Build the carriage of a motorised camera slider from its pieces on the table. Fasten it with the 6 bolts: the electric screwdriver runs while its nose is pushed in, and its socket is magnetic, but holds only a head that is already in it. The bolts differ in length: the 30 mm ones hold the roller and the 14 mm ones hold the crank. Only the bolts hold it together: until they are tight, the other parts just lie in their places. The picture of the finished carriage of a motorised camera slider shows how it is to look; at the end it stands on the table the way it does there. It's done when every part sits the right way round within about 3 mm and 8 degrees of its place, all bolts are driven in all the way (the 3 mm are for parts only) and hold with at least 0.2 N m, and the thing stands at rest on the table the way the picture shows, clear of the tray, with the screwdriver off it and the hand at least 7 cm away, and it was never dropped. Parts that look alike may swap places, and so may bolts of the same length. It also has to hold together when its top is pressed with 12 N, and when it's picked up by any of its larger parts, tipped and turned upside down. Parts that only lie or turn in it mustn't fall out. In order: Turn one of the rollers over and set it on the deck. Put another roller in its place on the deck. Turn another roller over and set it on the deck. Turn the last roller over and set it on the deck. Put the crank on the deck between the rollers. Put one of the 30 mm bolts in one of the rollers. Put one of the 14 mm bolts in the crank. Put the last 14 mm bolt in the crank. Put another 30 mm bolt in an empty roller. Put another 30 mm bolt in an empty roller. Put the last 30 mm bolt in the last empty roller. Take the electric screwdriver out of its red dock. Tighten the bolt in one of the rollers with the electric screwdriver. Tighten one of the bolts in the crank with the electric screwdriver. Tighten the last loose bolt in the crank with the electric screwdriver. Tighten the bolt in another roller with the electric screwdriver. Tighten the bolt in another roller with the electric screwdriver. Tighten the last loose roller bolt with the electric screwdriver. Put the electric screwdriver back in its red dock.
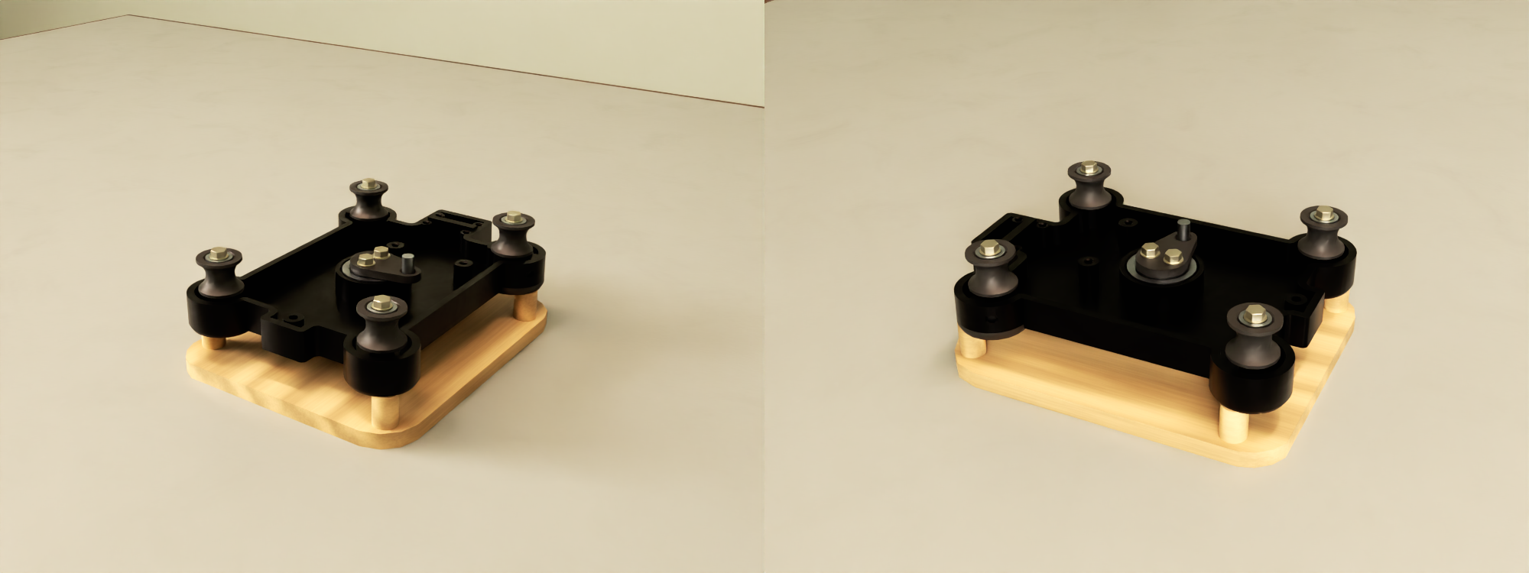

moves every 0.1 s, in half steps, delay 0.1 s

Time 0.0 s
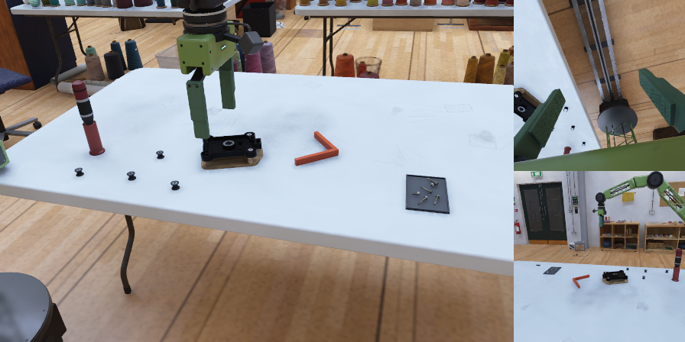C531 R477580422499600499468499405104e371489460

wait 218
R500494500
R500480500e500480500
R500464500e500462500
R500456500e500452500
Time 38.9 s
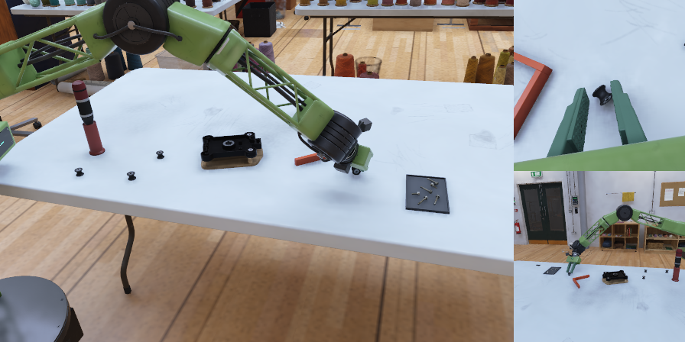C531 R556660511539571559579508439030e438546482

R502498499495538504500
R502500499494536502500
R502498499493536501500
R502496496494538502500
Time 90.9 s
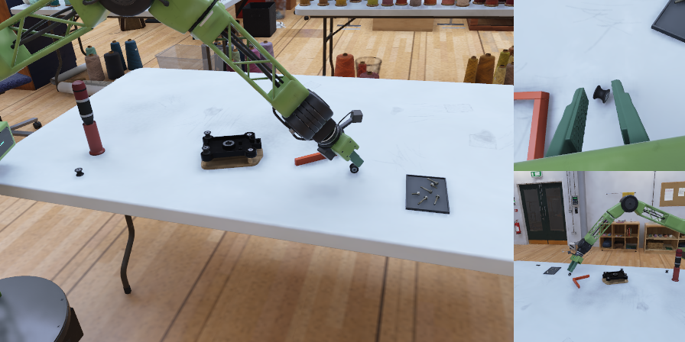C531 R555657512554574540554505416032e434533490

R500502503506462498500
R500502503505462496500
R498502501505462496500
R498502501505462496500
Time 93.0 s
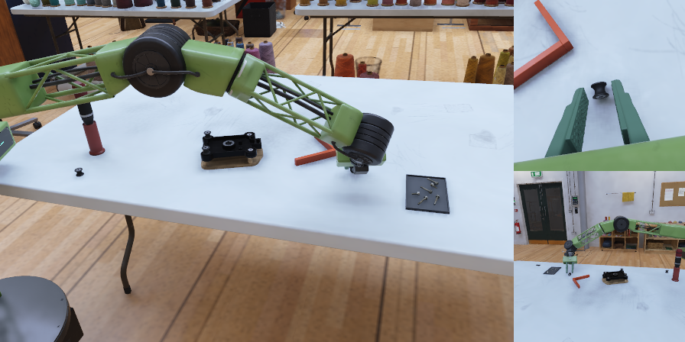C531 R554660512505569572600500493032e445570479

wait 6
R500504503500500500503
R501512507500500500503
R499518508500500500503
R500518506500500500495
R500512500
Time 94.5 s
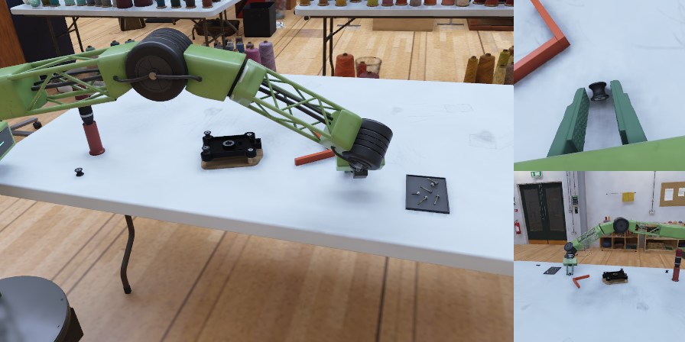C531 R554664514505569572600500493030e445573479

hold
hold
R500498500
R500494500
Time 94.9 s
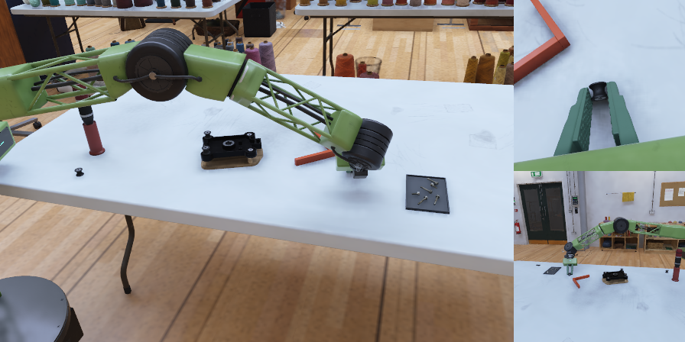C531 R554664514505569572600500493021e445573479

R498488501497500500500
R499484498483500502500
R500484497470500502500
R502488496462500502500
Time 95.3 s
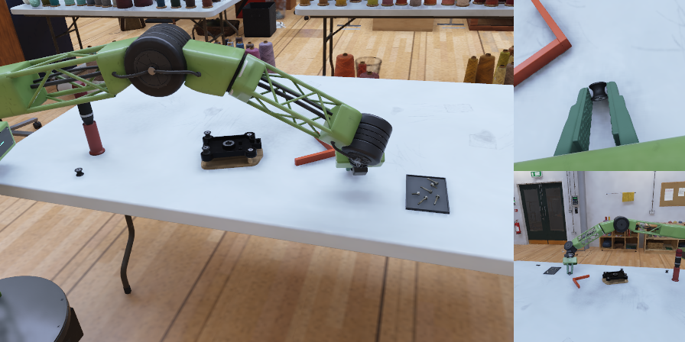C531 R554661514504573569600501493021e445569481

R500492494459500501500
R499496496457500503500
R500500494463500503500
R500500497477500501500
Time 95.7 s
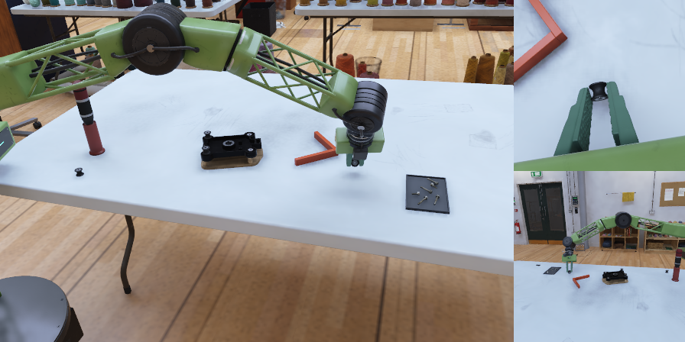C531 R554660512503589545600500493021e444561489

R500500497490500501500
R500502500
hold
hold
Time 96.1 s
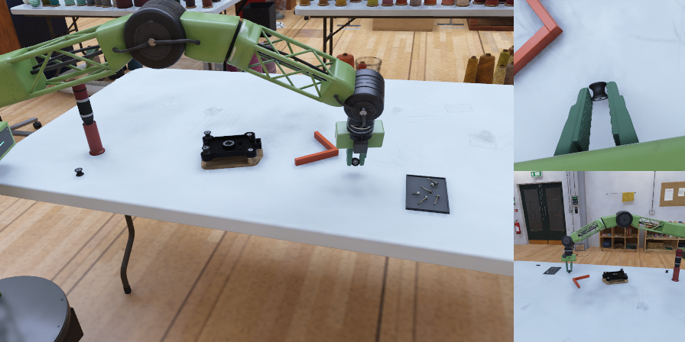C531 R554660512502594535600500493021e443560493

hold
hold
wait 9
R500498500
R494488502
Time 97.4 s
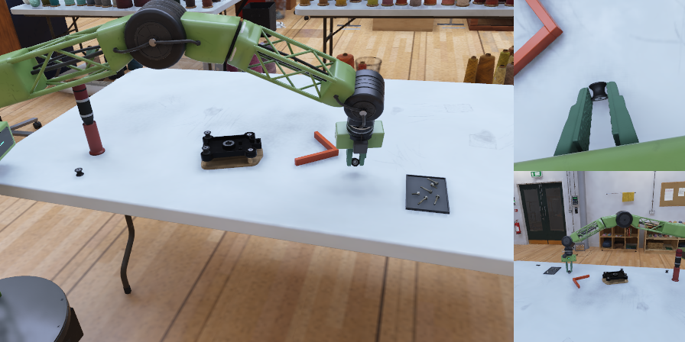C531 R554660512502593535600500493021e443560493

R485474507498502501500
R472456516491508505500
R461446526485514510500
R454446529479518513500
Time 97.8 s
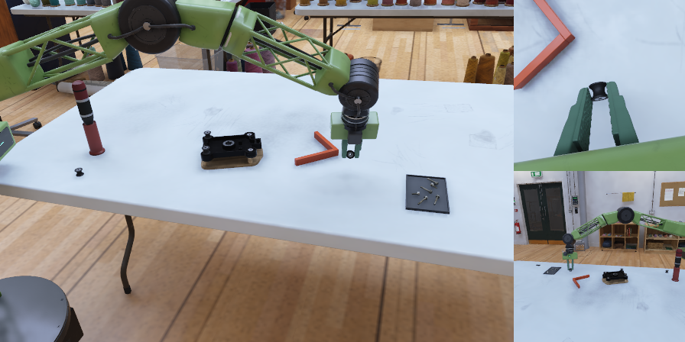C531 R550653515502595532599502489021e441553495

R453456525476522515500
R450464528475524517500
R447470530473524518500
R441476533473522518500
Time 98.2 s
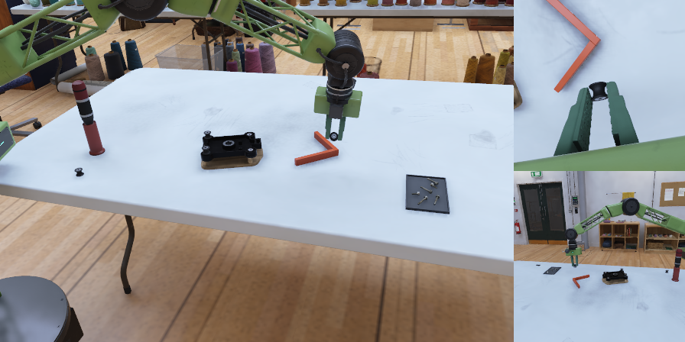C531 R539644521495599515595509472021e436538504

R438482533473524518500
R438486533475524517500
R438490533476524518500
R435494532476524518500
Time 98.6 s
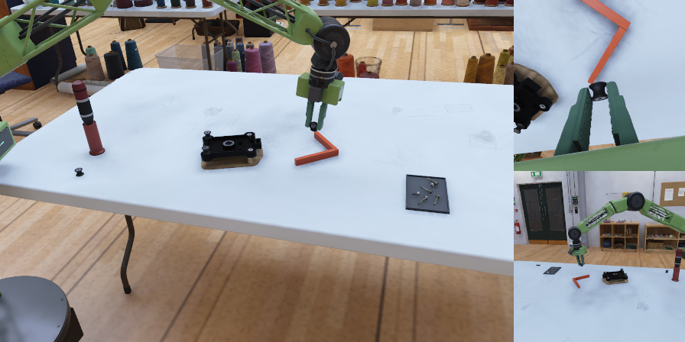C531 R526640528484599499588513453021e431530515

R435502532475524519500
R437502534473522518500
R437504534475522517500
R435502535475524517500
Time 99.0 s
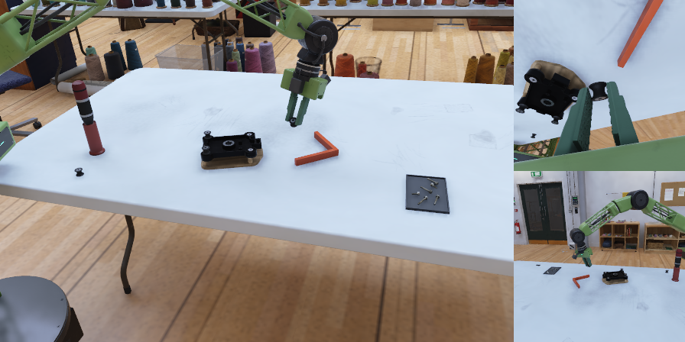C531 R511640536469594483575512435021e428527527

R434504534475524519500
R434508536475524519500
R435510535476524518500
R436512537475524517500
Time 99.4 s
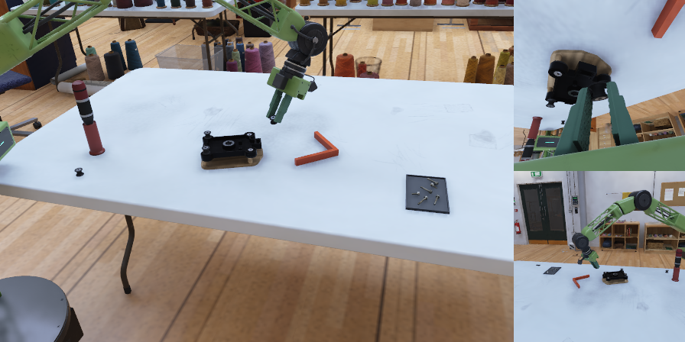C531 R498641542456586474562508422021e428529534

R438518535475524517500
R438528538478522517500
R441538536483518514500
R460540524489510509500
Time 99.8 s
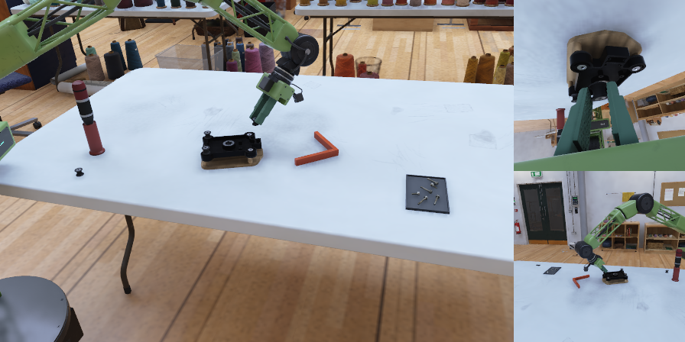C531 R485645550442575468548500412021e428534542

R481536511495504504500
R495522504
hold
hold
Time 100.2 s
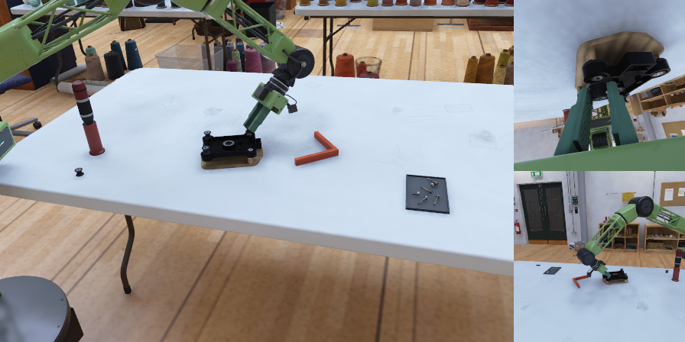C531 R480651552439572467545498411021e429538545

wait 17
R500502500
R500506497
R499508496
R500510497
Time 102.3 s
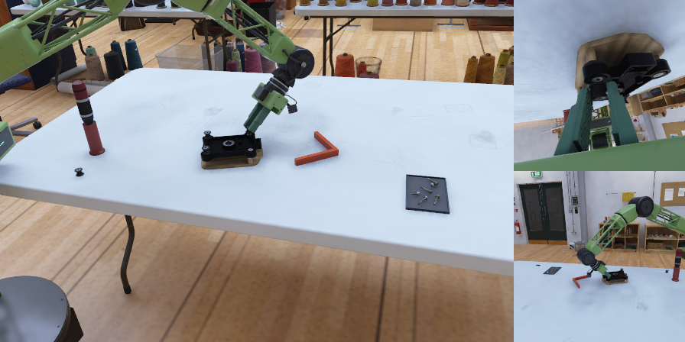C531 R481652552439572468545498411021e429538545

R500508500500500500515
R500506500500500500509
hold
hold
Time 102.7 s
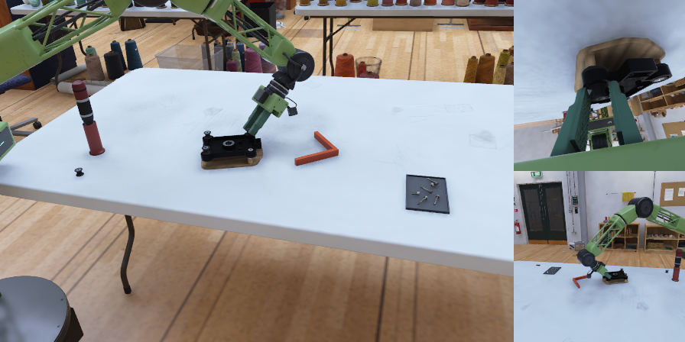C531 R480654552439572468545498411031e430539545

hold
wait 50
R500492500
R496476498
R480458496500500500504
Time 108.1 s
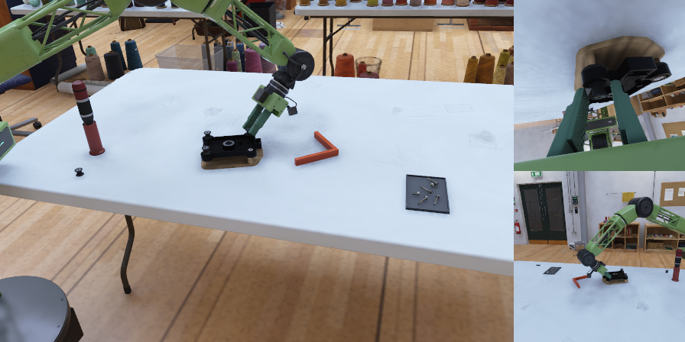C531 R480651552439572468545498411030e429538545

R457444493500502500500
R435438490
R420438485500504497500
R410446482500506497500
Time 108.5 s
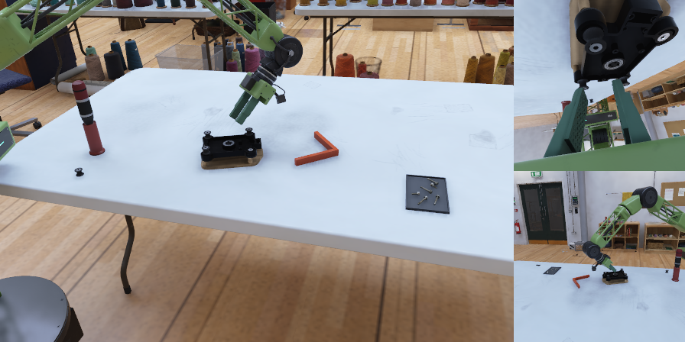C531 R467639549439573469544498410034e420520543

R407454478502508499500
R404466478502508499500
R401474475502506499500
R398482474500506497500
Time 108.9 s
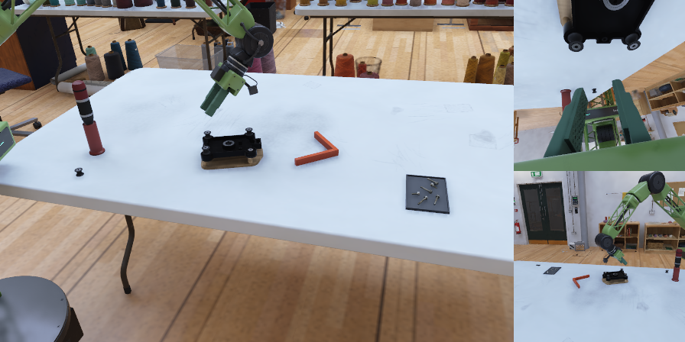C531 R449632545439574472539498408034e411505539

R398490472500508497500
R397492473502508499500
R397496476502508499500
R394498478502506499500
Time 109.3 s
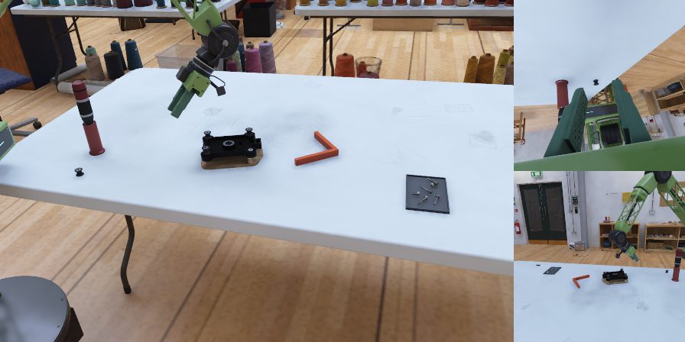C531 R424630539439576476534498406034e398487535

R394498478502506499500
R395500480500506497500
R397504479500508497500
R397510479502508499500
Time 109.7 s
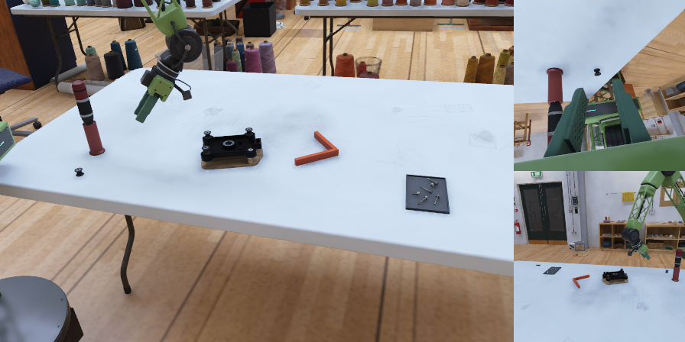C531 R404630535440577479530498405034e391480533

R399520479502506499500
R401534483502506499500
R402546485502508499500
R409556481500508497500
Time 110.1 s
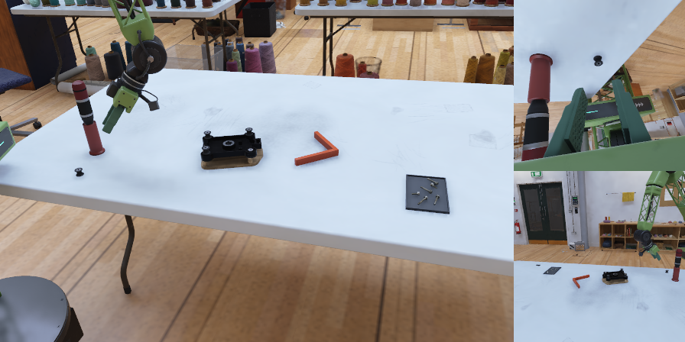C531 R382635531440578483525498403034e387476531

R418564482500506497500
R426570482502504499500
R436572484502504499500
R454564490
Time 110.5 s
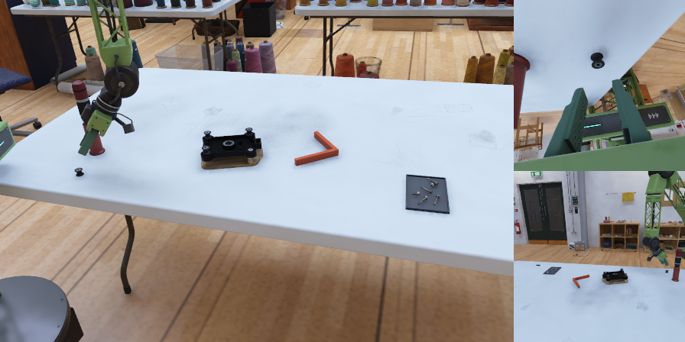C531 R364650527440579486521499402034e394483533

R476550494
R493532498
hold
R500502500
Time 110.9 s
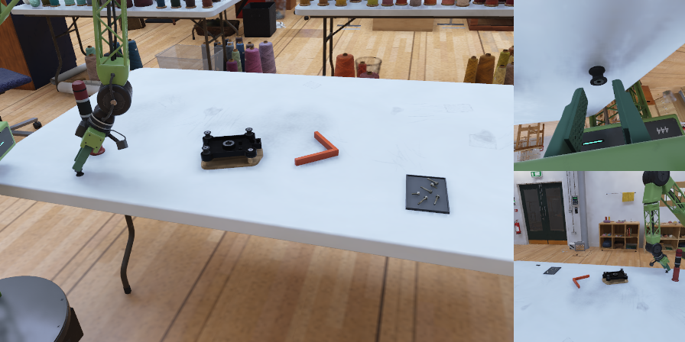C531 R360659526440579486520499402034e404494536

hold
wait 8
R500500500500500500496
R499506498
R500514497
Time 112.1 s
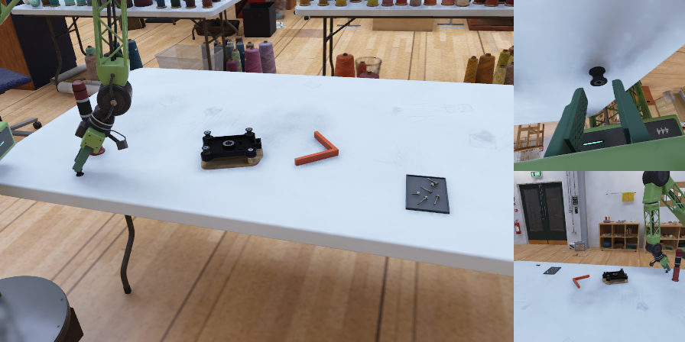C531 R360659526440579486520499402031e404494536

R500520497
R499518498
R499516498
R500512500
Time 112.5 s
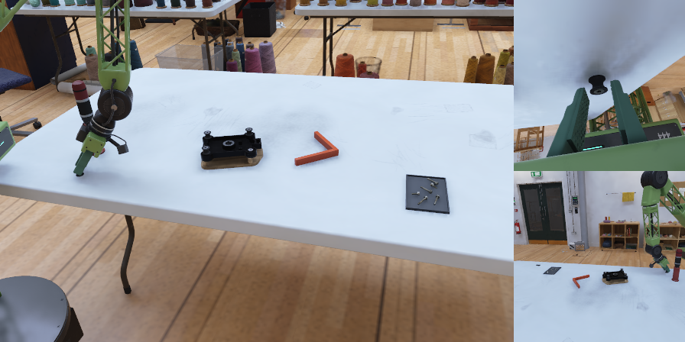C531 R359662525440579487520499402030e407498537

R500508500
R500504500
hold
R500500500500500500483
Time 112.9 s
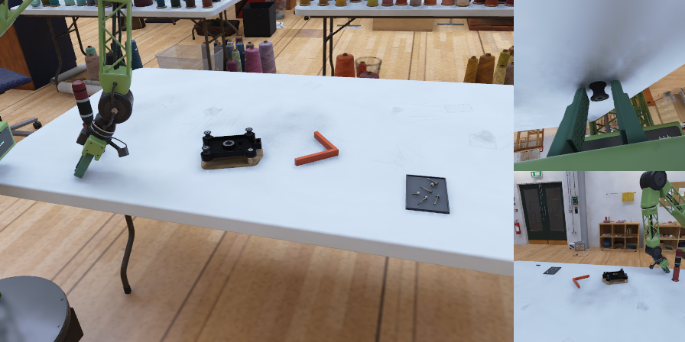C531 R359664525440579487520499402030e408500537

hold
hold
hold
hold
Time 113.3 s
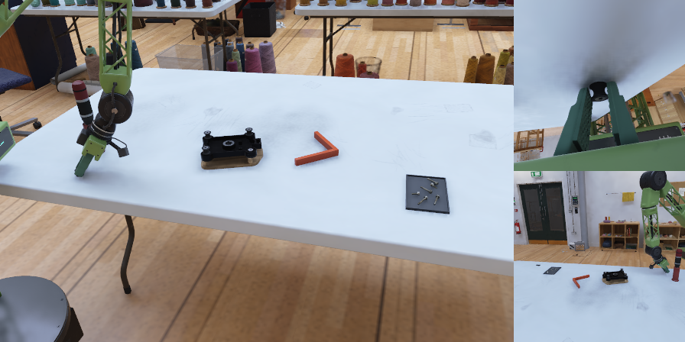C531 R359664525440579486520499402021e408500537

R500496500
R500490500500500500490
R500484500
R502484499
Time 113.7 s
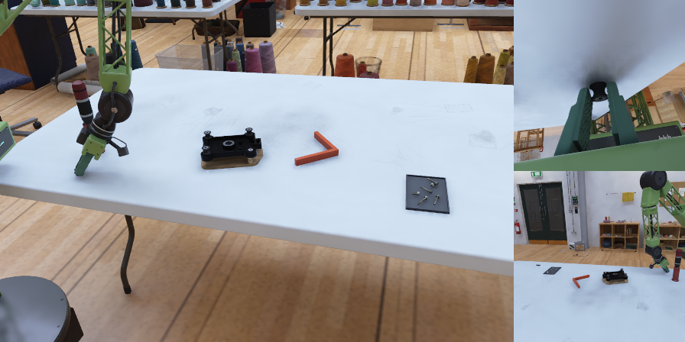C531 R359663525440579486520499402021e408499537

R502488499
hold
hold
hold
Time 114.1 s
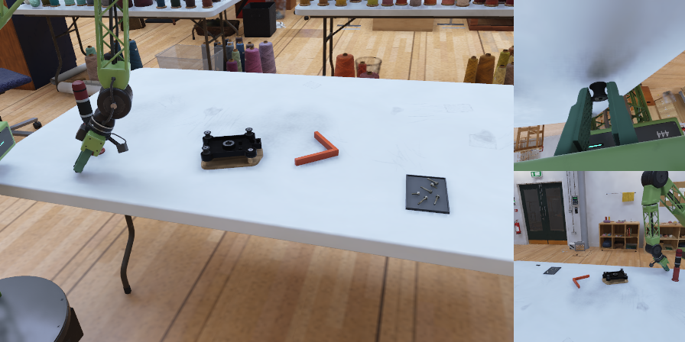C531 R360661525440579486520499402021e406496536

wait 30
R500498500
R507490499500500497500
R517482496500500494500
R533480492504496486500
R549484489507490478500
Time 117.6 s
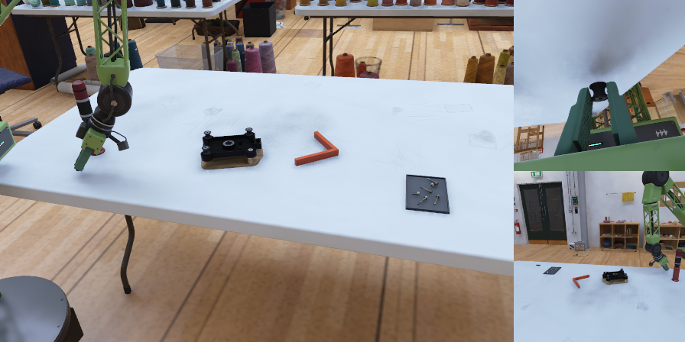C531 R361659524442580487520498402021e403493534

R556488488509486471500
R559492489509482468500
R560494490511480467500
R562494492512482468500
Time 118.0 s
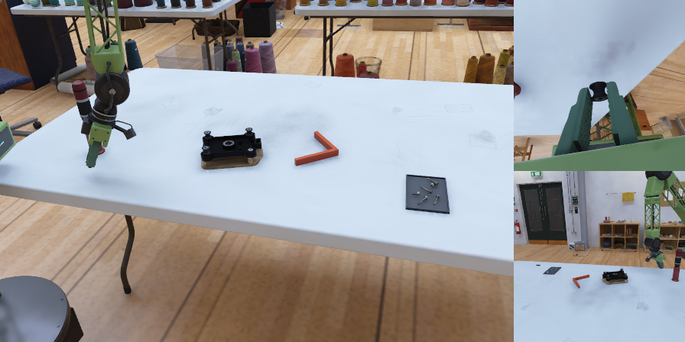C531 R373656522460591487530500405021e396484530

R563492490514482467500
R566492490514482467500
R566492490515484468500
R567492489518486469500
